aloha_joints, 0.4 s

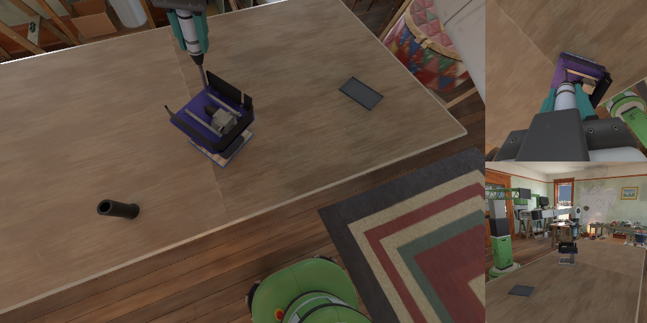R joints 26 93 -84 95 94 -96 99, 889 144 296, -1 0 -100, -50 -87 0, 36. Torso joints 420. Base. Head -20 68. Camera 495 176 556, 34 -13 -93, -34 -94 0
[0.448, 1.624, -1.466, 1.653, 1.637, -1.674, 1.734, 0.38, 0.420, 0.000, 0.000, 0.000, -0.350, 1.195]

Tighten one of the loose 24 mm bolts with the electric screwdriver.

[0.456, 1.622, -1.463, 1.670, 1.638, -1.672, 1.742, 0.00, 0.420, 0.000, 0.000, 0.000, -0.352, 1.194]
